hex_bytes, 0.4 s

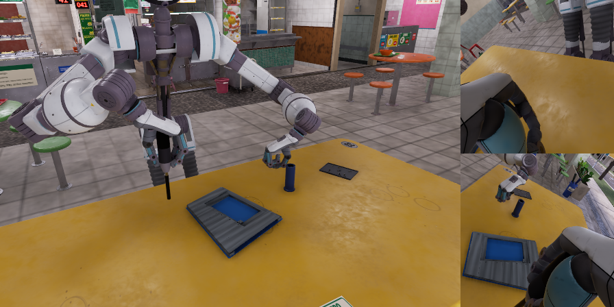R -202 404 848, -5 100 2, 96 5 27, 24, tips 21 31 153, 34 74 155, 9 77 154. L 183 643 1232, -3 100 -5, 100 3 8, 0, tips 25 -51 133, 28 -67 135, 9 -56 81. Base. Camera 1458, -1 42 91, 100 3 0

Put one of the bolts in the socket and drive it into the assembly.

800800800800800800EBF80080080080080080080080080059A4307E286069A960FFF800800800800800800800800800800800800
